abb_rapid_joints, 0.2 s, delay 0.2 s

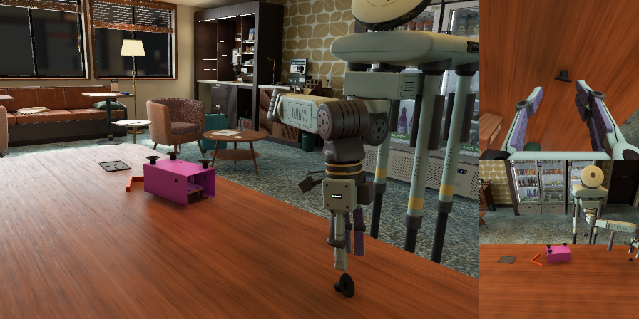R joints 8 103 -92 73 -72 87 136, 751 328 91, -5 12 -99, -94 -33 1, 58. Torso joints 581. Base. Camera 1305 698 419, -61 -76 -24, -78 62 2
MoveAbsJ [7.6,102.7,-92.3,72.7,-71.7,86.6,135.7], vmax, fine, tool0;
g_MoveTo 58.3;
Set_torso [580.7];
Set_base [0.0,0.0,0.0];

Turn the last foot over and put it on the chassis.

MoveAbsJ [-10.6,106.6,-104.6,59.8,-77.5,100.2,144.7], vmax, fine, tool0;
Set_base [0.0,-0.1,0.0];
